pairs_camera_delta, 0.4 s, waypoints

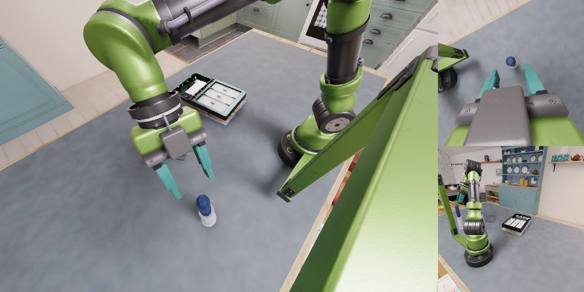R -50 62 286, 26 82 51, -84 45 -31, 56. Camera 533, 0 -55 -84

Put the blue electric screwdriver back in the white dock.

done
